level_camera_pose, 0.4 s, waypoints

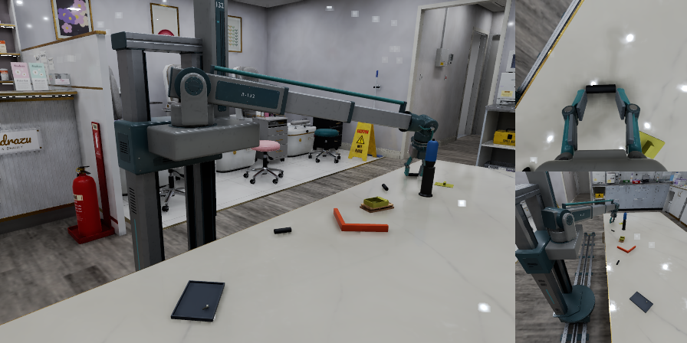R 696 403 1460, 3 96 27, 100 0 -10, 48. Base. Camera 425, 0 27 96, 100 0 0
R674601615503596527600500490048 B500500500

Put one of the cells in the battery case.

R674601615503596527600500490043
